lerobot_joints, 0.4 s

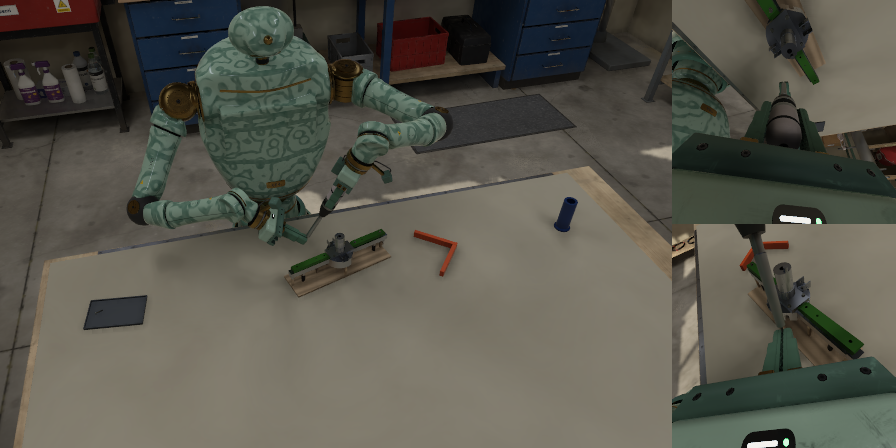R joints 44 32 -54 120 -140 63 -28, 438 20 96, 23 79 -57, 96 -27 0, 2. L joints 91 42 -67 108 138 -103 -25, 461 103 235, -12 -45 -89, 84 -52 15, 36. Torso joints 251. Base. Camera 1556 -194 1159, -72 20 -66, 27 96 0
{"right_j1.pos": 43.7, "right_j2.pos": 32.4, "right_j3.pos": -54.0, "right_j4.pos": 120.2, "right_j5.pos": -139.9, "right_j6.pos": 62.6, "right_j7.pos": -28.2, "right_grip.pos": 1, "left_j1.pos": 91.3, "left_j2.pos": 42.2, "left_j3.pos": -67.3, "left_j4.pos": 108.4, "left_j5.pos": 137.6, "left_j6.pos": -103.5, "left_j7.pos": -24.8, "left_grip.pos": 33, "t1.pos": 250.9, "forward.pos": 0.0, "left.pos": 0.0, "turn_left.pos": 0.0}

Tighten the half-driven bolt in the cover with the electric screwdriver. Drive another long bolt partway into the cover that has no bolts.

{"right_j1.pos": 43.5, "right_j2.pos": 32.3, "right_j3.pos": -53.9, "right_j4.pos": 120.2, "right_j5.pos": -139.7, "right_j6.pos": 62.2, "right_j7.pos": -28.2, "right_grip.pos": 9, "left_j1.pos": 91.0, "left_j2.pos": 42.2, "left_j3.pos": -67.3, "left_j4.pos": 108.6, "left_j5.pos": 137.2, "left_j6.pos": -103.3, "left_j7.pos": -25.1, "left_grip.pos": 24, "t1.pos": 251.0, "forward.pos": 0.0, "left.pos": 0.0, "turn_left.pos": 0.0}
